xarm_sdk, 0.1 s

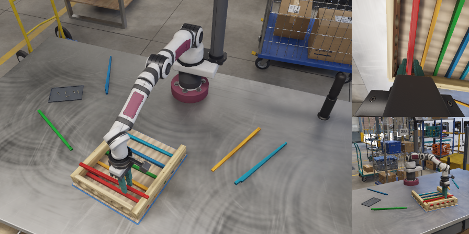R 582 -14 823, 3 0 -100, -99 12 -3, 19. Camera 1027 354 1741, -63 -26 -73, -36 93 -2
arm.set_servo_cartesian([581.6, -14.2, 823.0, -178.0, 0.0, -97.1])
arm.set_gripper_position(204)

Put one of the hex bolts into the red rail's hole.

arm.set_servo_cartesian([581.6, -14.2, 827.0, -178.0, 0.1, -97.1])
arm.set_gripper_position(268)
